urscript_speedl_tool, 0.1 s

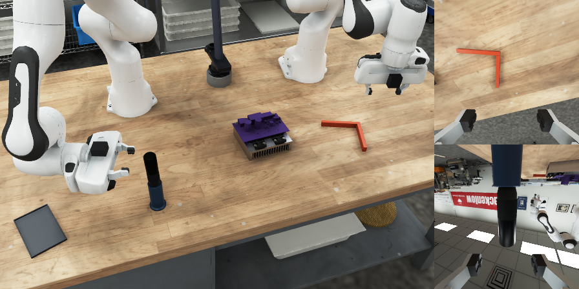R -233 740 740, 100 -2 -4, 4 0 100, 65. L 519 725 1033, 0 100 0, 100 0 -1, 80. Camera 917, 0 68 74, 100 0 0

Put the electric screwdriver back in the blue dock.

speedl(in_tool([-0.180, 0.002, -0.027, -0.02, 0.01, 0.01]), a=5) # right
rq_move(38) # right
speedl(in_tool([0.000, 0.000, 0.000, 0.00, 0.00, 0.00]), a=5) # left
rq_move(0) # left
